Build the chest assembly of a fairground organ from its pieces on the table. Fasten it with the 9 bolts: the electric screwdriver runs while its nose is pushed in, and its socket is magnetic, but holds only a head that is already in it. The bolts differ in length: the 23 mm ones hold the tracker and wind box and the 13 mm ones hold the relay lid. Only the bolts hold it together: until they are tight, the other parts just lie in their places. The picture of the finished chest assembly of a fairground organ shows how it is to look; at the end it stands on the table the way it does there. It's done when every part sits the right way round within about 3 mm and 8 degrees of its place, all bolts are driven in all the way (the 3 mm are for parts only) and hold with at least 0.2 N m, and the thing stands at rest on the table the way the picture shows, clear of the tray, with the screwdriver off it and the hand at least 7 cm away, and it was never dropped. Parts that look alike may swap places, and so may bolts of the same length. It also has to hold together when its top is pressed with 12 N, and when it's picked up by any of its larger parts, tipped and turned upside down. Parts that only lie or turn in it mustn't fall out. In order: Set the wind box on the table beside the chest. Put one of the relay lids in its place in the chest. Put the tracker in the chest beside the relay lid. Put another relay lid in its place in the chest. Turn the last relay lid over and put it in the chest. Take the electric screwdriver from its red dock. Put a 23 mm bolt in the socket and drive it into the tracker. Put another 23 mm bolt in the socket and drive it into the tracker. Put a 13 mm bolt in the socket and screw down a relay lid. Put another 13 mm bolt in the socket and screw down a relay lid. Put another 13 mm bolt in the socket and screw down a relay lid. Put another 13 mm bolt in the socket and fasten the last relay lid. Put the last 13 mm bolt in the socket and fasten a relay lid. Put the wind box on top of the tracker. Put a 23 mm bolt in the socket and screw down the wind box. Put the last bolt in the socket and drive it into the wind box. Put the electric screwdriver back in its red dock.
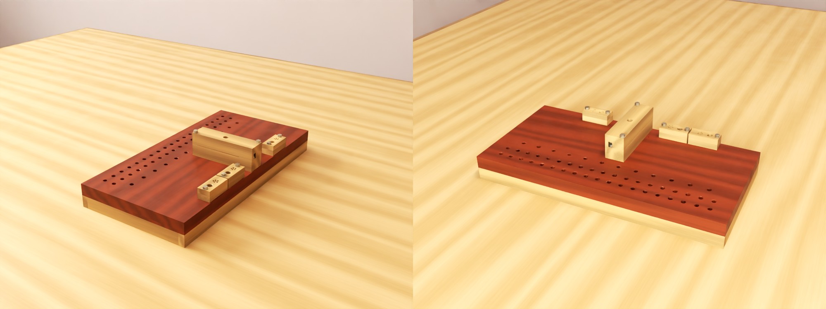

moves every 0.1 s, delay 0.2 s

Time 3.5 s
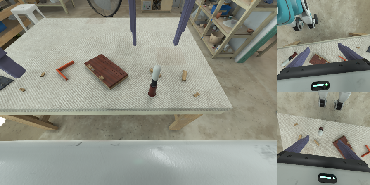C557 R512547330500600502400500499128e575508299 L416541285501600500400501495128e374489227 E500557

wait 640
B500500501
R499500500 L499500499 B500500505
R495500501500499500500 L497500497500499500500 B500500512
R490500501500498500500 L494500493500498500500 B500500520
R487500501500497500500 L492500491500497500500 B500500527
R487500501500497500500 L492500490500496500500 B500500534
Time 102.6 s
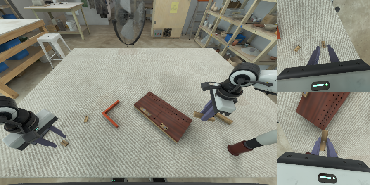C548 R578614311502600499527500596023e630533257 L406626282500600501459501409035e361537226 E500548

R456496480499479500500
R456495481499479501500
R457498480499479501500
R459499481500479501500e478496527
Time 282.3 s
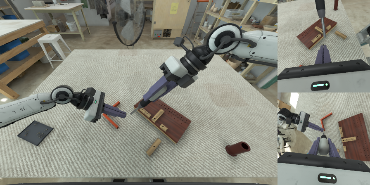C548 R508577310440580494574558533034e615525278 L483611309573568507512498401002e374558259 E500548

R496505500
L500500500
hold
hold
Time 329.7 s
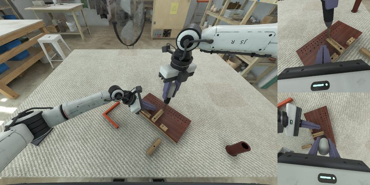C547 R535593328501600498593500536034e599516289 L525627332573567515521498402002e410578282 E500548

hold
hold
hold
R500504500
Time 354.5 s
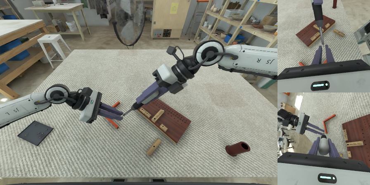C548 R502582311436577494571562534034e612529281 L480610308571570506511498401016e372559256 E500548

R501501518501500483500 L475500498485484503500
R500503524502500477500 L469503498480479503500
R500504529503500473500e443468525 L465505498476474504500
R499505529503500473500 L462505497475471505500
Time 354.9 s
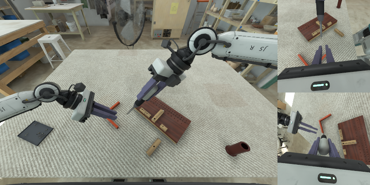C548 R503581316450586494580549534034e604522287 L472608307568573507526485405016e369555251 E500548

R500506526503501475500 L462506496475470505500
R500507520502501481500 L463506496476469505500
R500509514502500488500 L463506497477469505500
R500509507501500494500 L462506497478468505500
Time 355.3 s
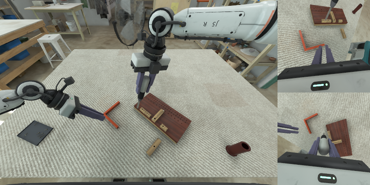C548 R502583328488599497593512535034e579511296 L455610307560580506563457435016e365548244 E500548

R500507502501500498500 L462505496478468505500
R500503500 L462506496479467505500
L462507498480466506500
R500499500 L462507498481466506500
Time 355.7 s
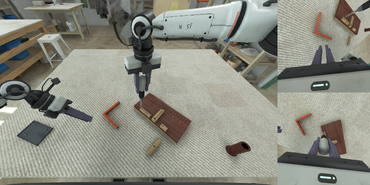C548 R502587332500600499594500535034e569511298 L438613306552585504585449489016e363543238 E500548

L462505497482466505500
L462504496483465505500
L462504496484465506500
L462504497485465506500
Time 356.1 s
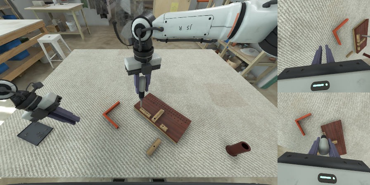C548 R502587332500600499594500535034e569511298 L420617306543590504579460547016e362540233 E500548

L461505497485464506500
L461506497486463506500
L461506496488463506500
L461506496489463506500
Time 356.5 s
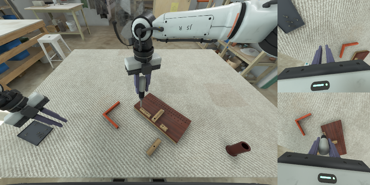C548 R502587332500600499594500535034e569511298 L402619304534594503543482589016e361537229 E500548

L462506496489463506500
L462505497490463506500
L461505498491462506500
L461505498492462506500
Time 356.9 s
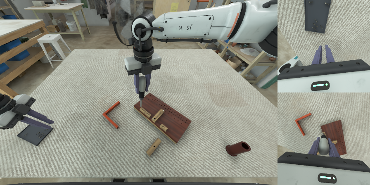C548 R502587332500600499594500535034e570511298 L384622301525597502488501599016e361535226 E500548

L462505497493462507500
L462505497495462507500
L462505498496462507500
L463507498496463507500
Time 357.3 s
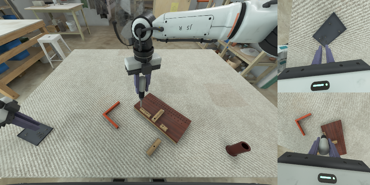C548 R502587332500600499594500535034e570511298 L367624299515599501435509576016e361534226 E500548

L466509497497465506500
L472511497498472505500
L481512498499481504500
L490511499500489503500
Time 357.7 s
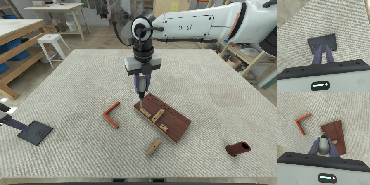C548 R502587332500600499594500535034e570511298 L351627296505600501404505529016e361535226 E500548

L496509500
L499506501500499501500
hold
L500500500500500500500
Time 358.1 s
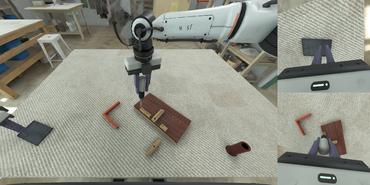C548 R502587332500600499594500535034e570511298 L345632296501600501400501509016e361537228 E500548

hold
hold
hold
hold
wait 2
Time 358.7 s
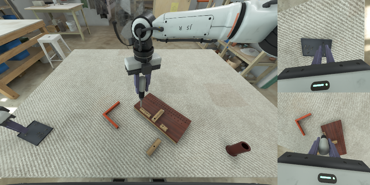C548 R502587332500600499594500535034e569511298 L345632296501600501400501509016e361537228 E500548

hold
hold
hold
hold
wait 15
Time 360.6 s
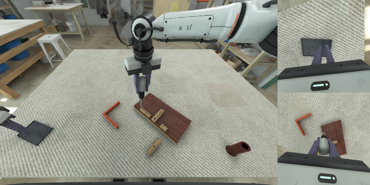C548 R502587332500600499594500535034e569511298 L345632296501600501400501509016e361537228 E500548

hold
hold
hold
hold
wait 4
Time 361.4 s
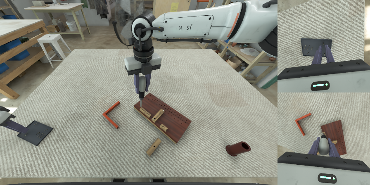C548 R502587332500600499594500535034e569511298 L345632296501600501400501509016e361537228 E500548

hold
hold
hold
hold
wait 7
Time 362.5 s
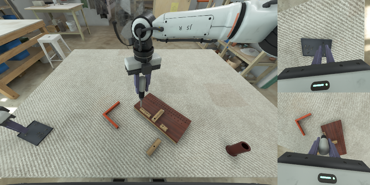C548 R502587332500600499594500535034e569511298 L345632296501600501400501509016e361537228 E500548

hold
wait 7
R500500500
R501501500 L500501500500500500494
R501503500 L501502500
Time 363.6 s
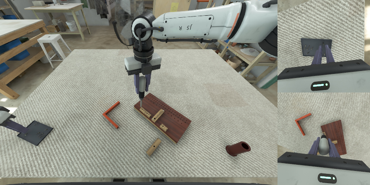C548 R502587332500600499594500535034e569511298 L345632296501600501400501509016e361537228 E500548

R500503500 L501505499
R500503499 L500509499500501500500
R500502500 L500511499
R500502500 L500510499
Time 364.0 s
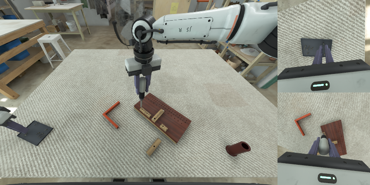C548 R502589332500600499594500535034e570512298 L346633296501600501400501509009e361537228 E500548

R500502500 L499508500
R500503500 L500506500
L500504500
L500502501
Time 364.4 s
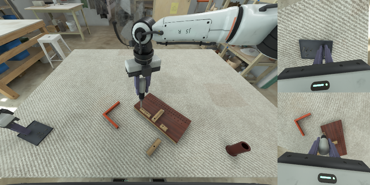C548 R502590332500600499594500535034e570512298 L345638296501600501401501510009e362539229 E500548

hold
hold
L500501500500500500491
hold
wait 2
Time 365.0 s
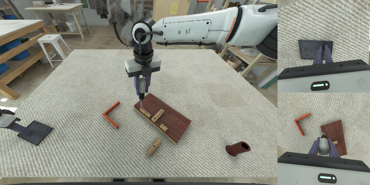C547 R502590332500600499594500535034e569512298 L345639296501600501401501510009e362539230 E500548

hold
hold
hold
hold
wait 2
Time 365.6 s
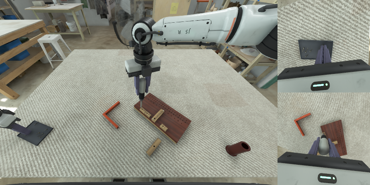C547 R502590332500600499594500535034e569512298 L345639296501600501401501510002e362539230 E500548

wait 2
R500500499
R500498499
R500497499
hold
R500499500
R500502500
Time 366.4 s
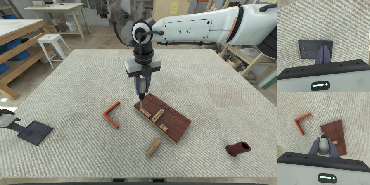C548 R502590331500600499594500535034e570512298 L345638296501600500401501510002e362539230 E500548

R500504500
R500503500
hold
hold
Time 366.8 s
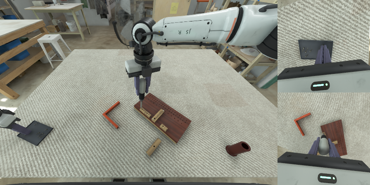C548 R502590331500600499594500535034e570513298 L345639296501600500401501510002e362539230 E500548

hold
R499499500500500499500
hold
hold
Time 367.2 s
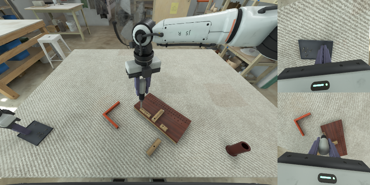C548 R502591332500600499594500535034e570513298 L345639296501600501401501510002e362539230 E500548

hold
hold
hold
hold
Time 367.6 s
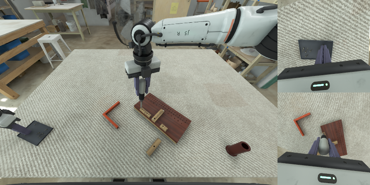C548 R502591332501600499594500535034e569513298 L345639296501600501401501510002e362539230 E500548

R499500500
R499501500
R500502500
R500502500
R500502500
hold
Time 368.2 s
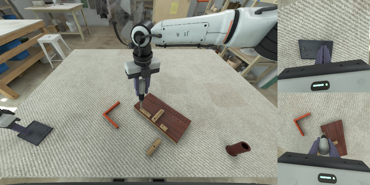C548 R502592332500600499594500535034e569513299 L345639296501600501401501510002e362539230 E500548

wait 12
L500500500
R500503500 L500497500
R500504500 L500490500
R500505499 L500482500
L502479501500502499500
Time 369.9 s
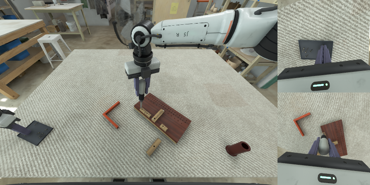C547 R502592332501600499594500535034e569513299 L346638295501600500401501510002e362539230 E500548

R500505500 L506481502500505499500
L514485505500511498500
R501504500 L524490508499521496500
R501504499 L533494511499528494500
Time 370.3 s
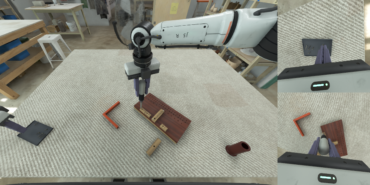C547 R502592332501600499594500535034e569514299 L347630296501600501401501514002e361536228 E500548

L538497512500532494500
L539498512501533494500
L539499512502534493500
R500505500 L540498511503534492500
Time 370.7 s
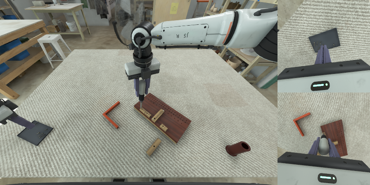C547 R502592332501600499594500535034e569514299 L359627301508600498414508550002e362538230 E500548

L540497511504533492500
L540497512504533493500
R501504499 L540497512505533493500
L540497511506533492500
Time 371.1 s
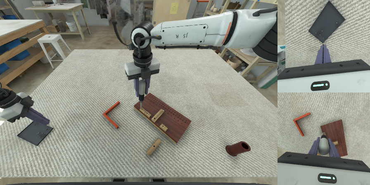C547 R502593332501600499594500535034e569514299 L377626307518598496452512587002e363543235 E500548

L539497511507533492500
L538497511507533492500
L539497512508532492500
L540497512508532492500e508509519
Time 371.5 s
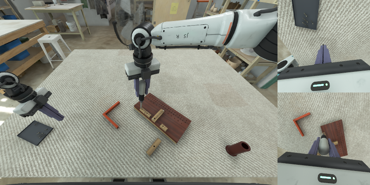C547 R502593332500600499594500535034e569514299 L395625313526596494501506600002e365548242 E500548

L539498511509532492500
L538498511510532491500
L539497511511531491500
L540496512512531491500
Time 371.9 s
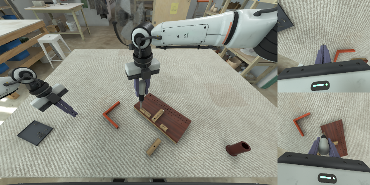C547 R502593331500600499594500535034e569514299 L413623318533594491549491587002e368553251 E500548

L541496512512531491500
L541496512513531491500
L540497512514530490500
L539497512514529490500
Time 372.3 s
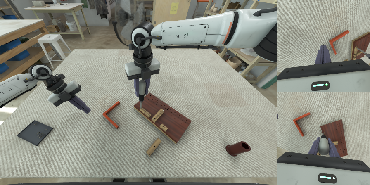C547 R502593332500600499594500535034e569514299 L432621324541591489580470551002e374558260 E500548

L540496512514529490500
L540496512515529490500
L540496512517529490500
L539497512517529490500
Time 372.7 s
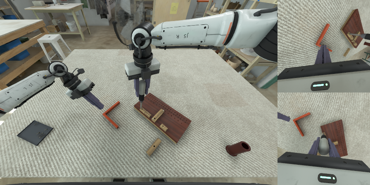C547 R502593331501600499594500535034e569514299 L450619329548587487587452503002e382563268 E500548

L539498512517528490500
L539498512518527489500
L539496512519527489500
L539495512519527489500
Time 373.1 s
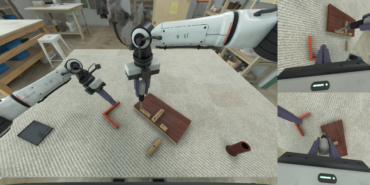C547 R502593331500600499594500535034e569514299 L468617333555582485570445454002e392567277 E500548

L540496512520526489500
L540497512521525488500
L540497512521525488500
L540496512521524488500
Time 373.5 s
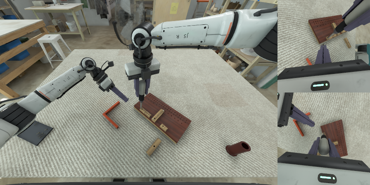C547 R502593331500600499594500535034e569514299 L486615337562577484534455417002e403569284 E500548

L539497512521523489500
L534501510519520490500
L525508507515515492500
L515515505509509495500
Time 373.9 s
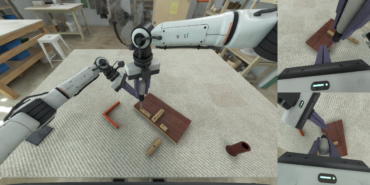C547 R502593331500600499594500535034e569514299 L503613342569570483494482402002e417570290 E500548

L506520502504503498500
L501522500
L499519500
L500513500
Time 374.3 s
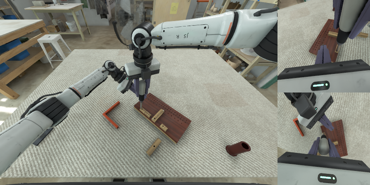C547 R502593331500600499594500535034e569514299 L511619344572567482478498402002e425572291 E500548

L500509500
L499506500
L499505500
L499505500
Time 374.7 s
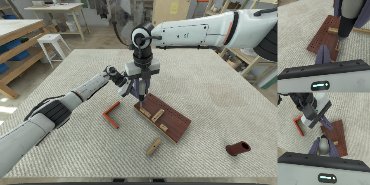C547 R502593331500600499594500535034e569514299 L511625344572567483478498402002e426574290 E500548

L500505501
L500504501
L500503500
hold
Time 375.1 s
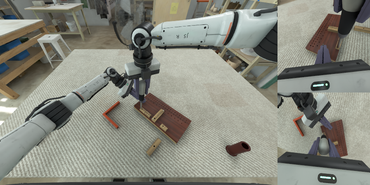C547 R502593331500600499594500535034e569514299 L510627344572567483478498402002e427574290 E500548

hold
L500503500500501501500
hold
hold
hold
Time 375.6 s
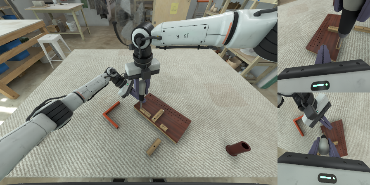C547 R502593332500600499594500535034e569514299 L510627344572567482478498403002e427574290 E500548

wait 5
R500504500
hold
hold
R500504499
hold
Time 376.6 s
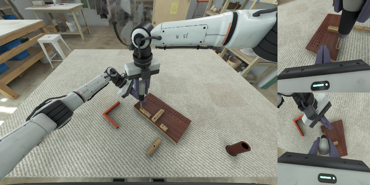C547 R502593332501600499594500535034e569514299 L510627344572567482478498403002e428574290 E500548

hold
hold
R501504500
hold
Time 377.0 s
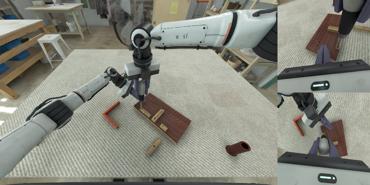C547 R502593332501600500594499535034e569514299 L510627344572567482478498403002e428574290 E500548

R500504500
R500504500
hold
hold
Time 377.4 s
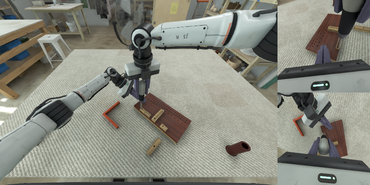C547 R502593332501600499594500535034e569514299 L510627344572567482478498403002e428574290 E500548

R500504500
hold
hold
R501505499
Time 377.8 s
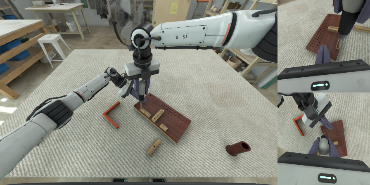C547 R502593332501600499593500535034e569514299 L510627344572567482478498403002e428574290 E500548

R500504499
R500504500
hold
hold
